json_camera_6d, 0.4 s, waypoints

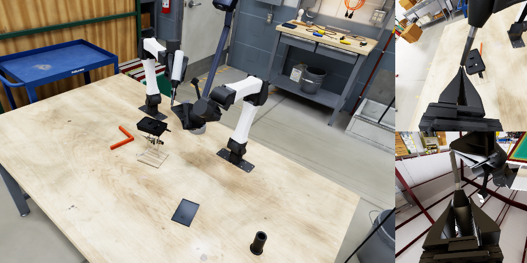R -91 -202 1096, 14 45 -88, 96 14 23, 36. L -96 -94 1088, -87 8 49, 50 6 87, 1. Camera 921, 9 -80 -60
{"right": {"position": [-0.091, -0.202, 1.096], "rotation": [-0.231, 0.882, 0.412, 0.962, 0.144, 0.231], "gripper": 0.036}, "left": {"position": [-0.096, -0.094, 1.088], "rotation": [-0.044, -0.995, 0.090, 0.495, 0.057, 0.867], "gripper": 0.001}}

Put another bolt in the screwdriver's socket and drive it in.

{"right": {"position": [-0.090, -0.200, 1.096], "rotation": [-0.233, 0.880, 0.415, 0.962, 0.145, 0.233], "gripper": 0.026}, "left": {"position": [-0.097, -0.092, 1.089], "rotation": [-0.047, -0.996, 0.080, 0.497, 0.046, 0.866], "gripper": 0.016}}
